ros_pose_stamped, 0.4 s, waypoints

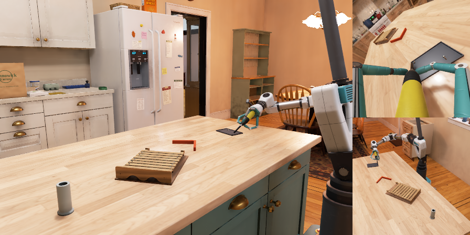R 636 -191 51, 16 85 -50, 31 -53 -79, 20, tips 0 -15 166, 15 10 166, -14 9 166. Base. Camera -245 1261 446, 69 -70 -20, -71 -70 -1
pose: {position: {x: 0.6364, y: -0.1909, z: 0.0507}, orientation: {x: -0.861, y: -0.096, z: -0.149, w: 0.477}}
gripper: {position: 0.0201}
thumb: {thumb_x: 0.0000, thumb_y: -0.0151, thumb_z: 0.1660}
index: {index_x: 0.0152, index_y: 0.0096, index_z: 0.1660}
middle: {middle_x: -0.0138, middle_y: 0.0086, middle_z: 0.1661}
base: {forward: 0.0000, left: 0.0000, turn_left: 0.000}

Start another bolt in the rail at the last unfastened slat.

pose: {position: {x: 0.6371, y: -0.1933, z: 0.0500}, orientation: {x: -0.862, y: -0.021, z: -0.116, w: 0.492}}
gripper: {position: 0.0048}
thumb: {thumb_x: 0.0000, thumb_y: -0.0033, thumb_z: 0.1590}
index: {index_x: -0.0154, index_y: -0.0030, index_z: 0.1415}
middle: {middle_x: 0.0153, middle_y: 0.0003, middle_z: 0.1461}
base: {forward: 0.0001, left: 0.0000, turn_left: 0.000}
